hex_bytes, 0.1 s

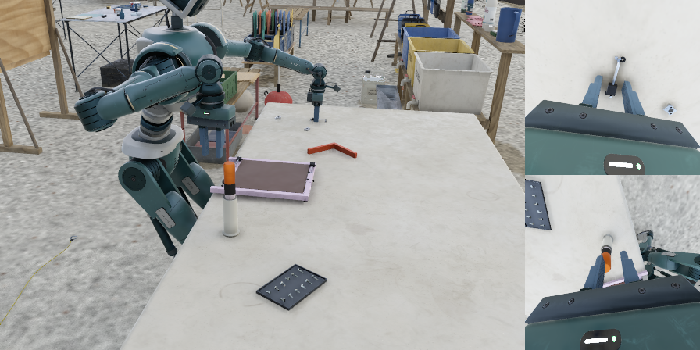R -122 487 1233, 0 100 0, -94 0 34, 29. L 246 723 2247, 0 100 0, -13 0 -99, 36. Base. Camera 738, 0 41 91, 100 -1 0

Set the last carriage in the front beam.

800800800800800800BD67FA7F9805800800800FFF800800800
